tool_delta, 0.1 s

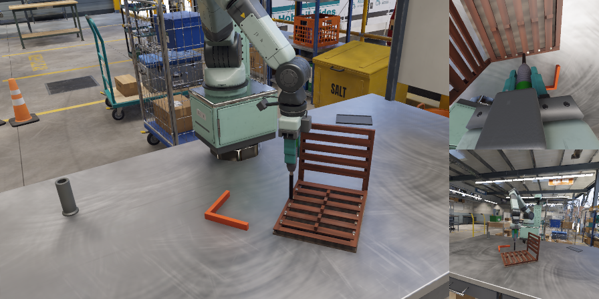R 154 482 917, 1 100 0, -41 1 -91, 30. Camera 656, -3 44 90, 100 6 0

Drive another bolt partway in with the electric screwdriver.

R500500499500500500470
